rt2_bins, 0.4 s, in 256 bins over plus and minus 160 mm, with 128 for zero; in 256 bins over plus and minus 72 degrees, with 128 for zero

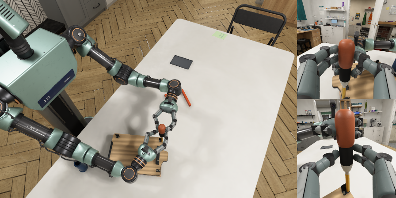R 651 90 207, 13 99 6, 99 -13 0, 26, tips 0 -23 145, 12 21 147, -12 21 146. L 649 103 254, 21 -98 -2, -98 -21 0, 27, tips 0 22 144, 12 -22 146, -12 -22 146. Base. Camera 833 -250 1088, -32 46 -83, 86 51 -5

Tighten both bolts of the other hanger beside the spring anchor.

0 128 128 128 128 128 128 167 128 121 128 128 135 128 128 135 128 128 128 130 128 128 128 230 128 128 128 128 128 128 128 128 128 128 128 128
